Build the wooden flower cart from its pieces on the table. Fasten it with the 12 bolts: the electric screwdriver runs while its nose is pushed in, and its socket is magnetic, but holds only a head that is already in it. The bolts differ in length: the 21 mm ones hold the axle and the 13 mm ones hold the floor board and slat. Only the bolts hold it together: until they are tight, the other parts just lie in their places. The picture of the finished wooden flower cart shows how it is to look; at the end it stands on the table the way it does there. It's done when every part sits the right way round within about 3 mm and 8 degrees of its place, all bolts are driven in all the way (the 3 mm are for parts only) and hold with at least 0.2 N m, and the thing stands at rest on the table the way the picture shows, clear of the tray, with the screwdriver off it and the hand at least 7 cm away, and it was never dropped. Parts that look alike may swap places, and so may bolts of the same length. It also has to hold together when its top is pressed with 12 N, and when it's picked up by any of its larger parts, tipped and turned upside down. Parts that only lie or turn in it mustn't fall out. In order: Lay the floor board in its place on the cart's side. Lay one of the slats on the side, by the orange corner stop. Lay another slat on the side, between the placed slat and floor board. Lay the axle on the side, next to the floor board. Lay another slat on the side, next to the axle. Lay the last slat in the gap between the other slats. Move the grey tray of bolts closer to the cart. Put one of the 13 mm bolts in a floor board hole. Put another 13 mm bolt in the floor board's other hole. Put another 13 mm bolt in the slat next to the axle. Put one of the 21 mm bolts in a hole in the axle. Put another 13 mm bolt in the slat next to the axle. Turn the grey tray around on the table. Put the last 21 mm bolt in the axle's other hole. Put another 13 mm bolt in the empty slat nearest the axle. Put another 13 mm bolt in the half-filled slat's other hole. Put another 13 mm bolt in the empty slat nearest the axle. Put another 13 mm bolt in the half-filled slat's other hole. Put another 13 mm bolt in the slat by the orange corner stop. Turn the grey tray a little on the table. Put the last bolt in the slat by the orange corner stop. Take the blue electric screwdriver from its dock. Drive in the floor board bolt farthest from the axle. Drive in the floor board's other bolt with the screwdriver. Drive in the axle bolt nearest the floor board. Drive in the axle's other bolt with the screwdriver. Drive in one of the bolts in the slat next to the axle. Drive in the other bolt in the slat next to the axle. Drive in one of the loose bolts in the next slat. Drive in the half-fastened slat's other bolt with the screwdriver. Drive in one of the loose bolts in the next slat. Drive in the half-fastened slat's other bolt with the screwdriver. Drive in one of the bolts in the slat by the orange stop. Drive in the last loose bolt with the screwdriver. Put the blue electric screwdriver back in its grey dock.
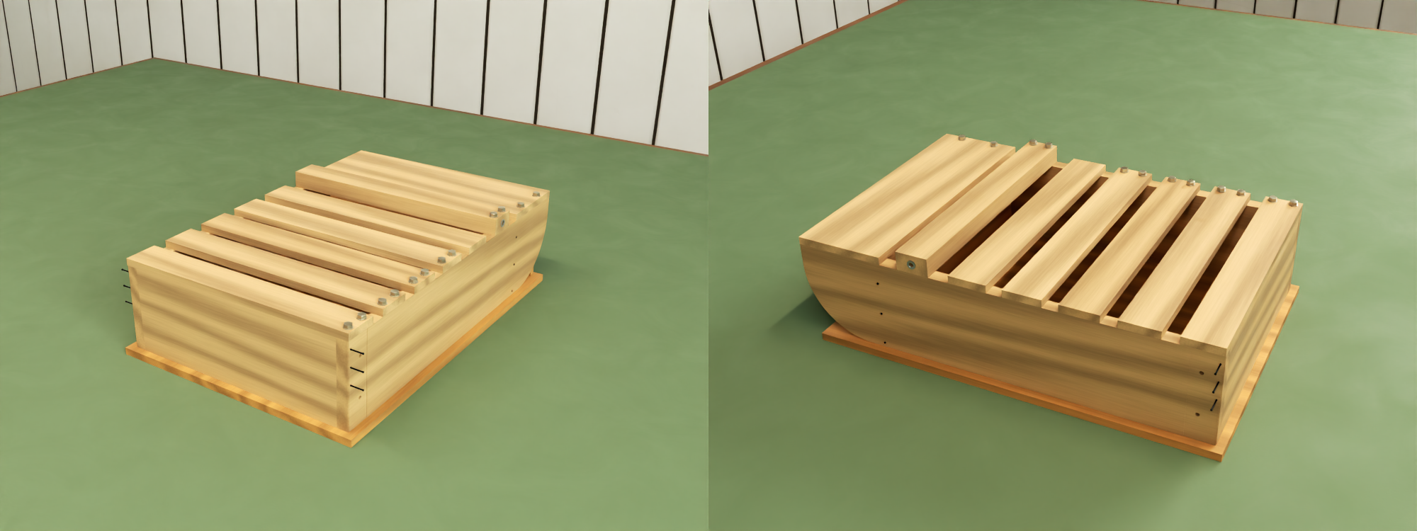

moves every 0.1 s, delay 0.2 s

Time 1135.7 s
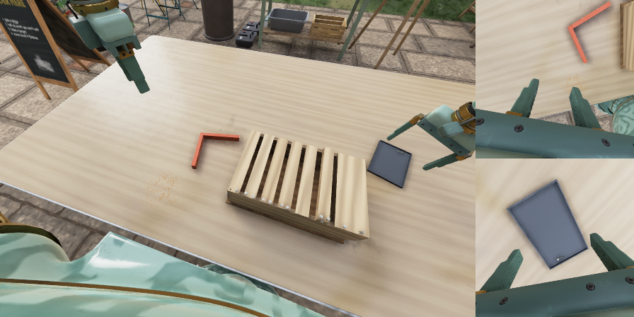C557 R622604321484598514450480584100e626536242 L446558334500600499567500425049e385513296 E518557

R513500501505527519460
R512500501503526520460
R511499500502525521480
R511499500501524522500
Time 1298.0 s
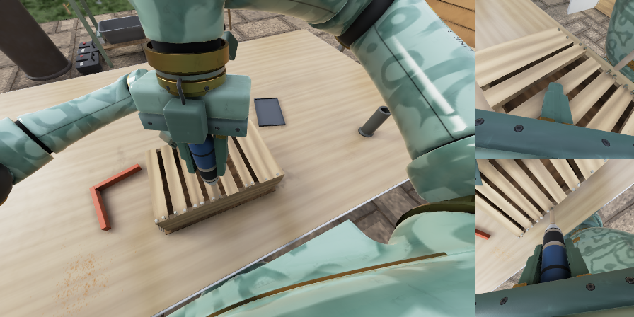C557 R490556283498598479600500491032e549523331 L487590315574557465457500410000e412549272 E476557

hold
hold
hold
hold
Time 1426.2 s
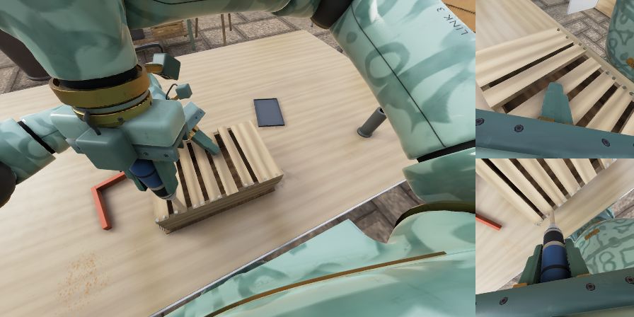C557 R471560277498598480600500491032e534514326 L487592316574557464457500410000e412549272 E476557

hold
hold
hold
R500502500
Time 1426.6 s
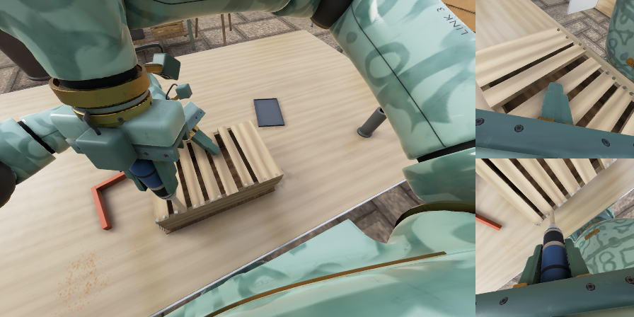C557 R471560277498598480600500491032e534514326 L487592316574557464457500410000e412549272 E476557

R500504500
R500505501
R500505501
hold
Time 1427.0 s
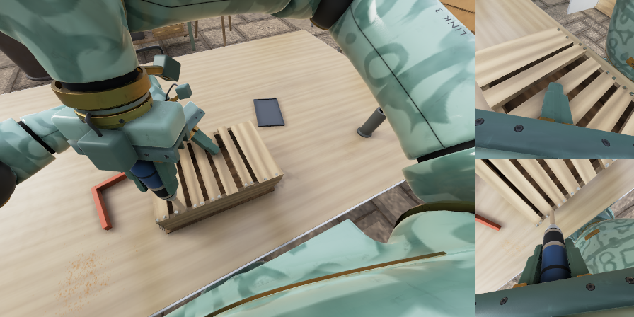C557 R471561277498598480600500491032e534514326 L487592316574557465457500410000e412549272 E476557

hold
hold
R500504500
hold
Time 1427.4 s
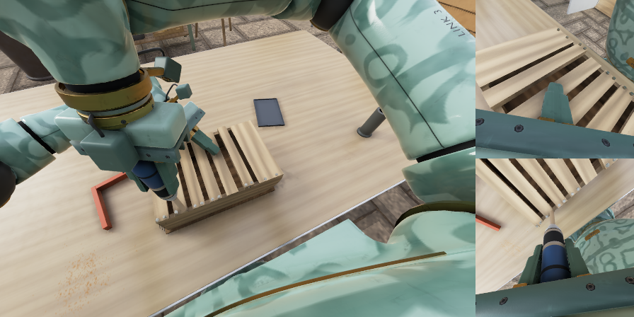C557 R471561277498598479600500491032e534514326 L487592316574557465457500410000e412549272 E476557

hold
R500504500
hold
hold
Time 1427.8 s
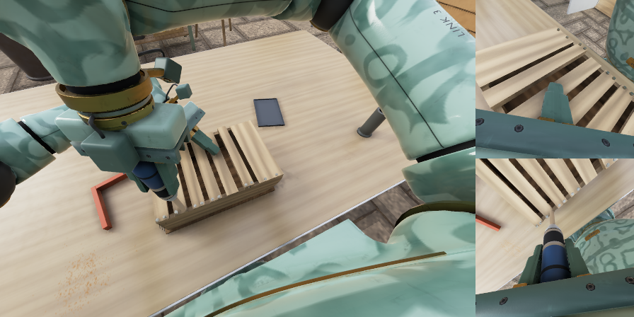C557 R471561277498598480600500491032e534515326 L487592316574557465457500410000e412549272 E476557

R500504501
hold
hold
R500504500
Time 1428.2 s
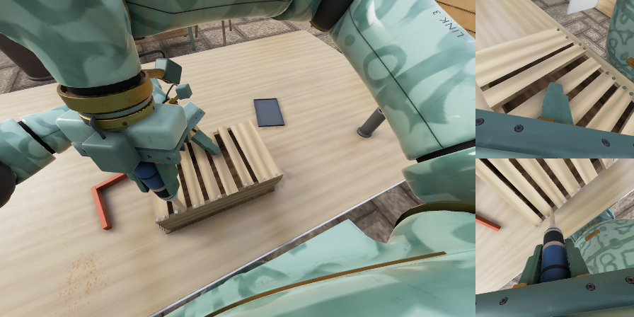C557 R471561277498598479600500491032e534515326 L487592316574557465457500410000e412549272 E476557

hold
R500504500
hold
hold
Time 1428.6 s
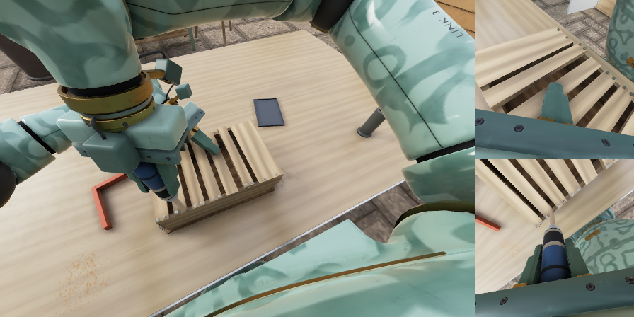C557 R471561277498598480600500491032e534515326 L487592316574557465457500410000e412549272 E476557

R500505500
hold
hold
R500504501
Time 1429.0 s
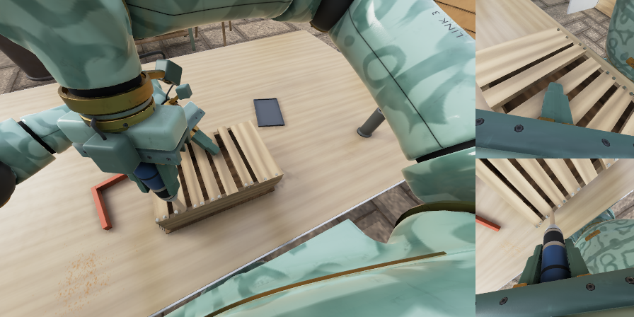C557 R471562277498598480600500491032e534515326 L487592316574557465457500410000e412549272 E476557

hold
hold
R500504500
hold
